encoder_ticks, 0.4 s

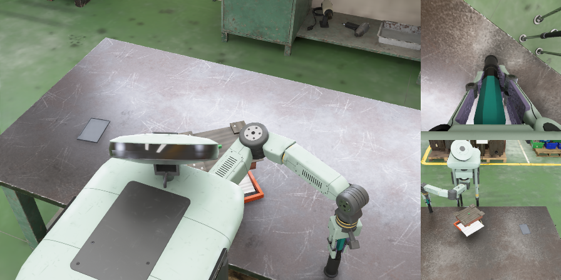R joints 10 106 85 107 74 90 30, 425 -432 138, 1 0 -100, -53 85 -1, 27. Torso joints 615. Base. Camera -529 -409 1448, 67 29 -69, 39 -92 -1
2167,3250,3017,3261,2894,3074,2391,27,615,0,0,2048

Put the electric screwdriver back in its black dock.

2167,3250,3017,3261,2894,3074,2391,44,615,0,0,2048
